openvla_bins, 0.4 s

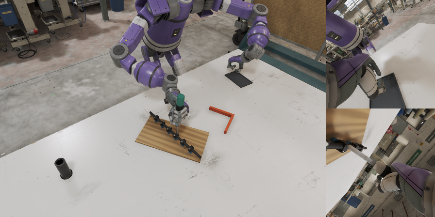R 34 57 899, -46 64 -61, 89 35 -31, 0, tips 35 64 103, 20 38 67, 6 37 67, -10 35 60. L 443 -237 1426, -2 71 71, 64 55 -54, 2, tips 18 -34 106, 18 -60 107, 6 -44 74, -10 -40 66. Base. Camera 1596, 1 -72 -69

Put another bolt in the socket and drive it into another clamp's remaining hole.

128 129 129 128 128 128 0 128 128 128 128 128 128 127 128 129 128 128 128 128 128 128 128 128 128 6 128 128 128 128 128 128 128 128 128 128 128 128 128 128 128
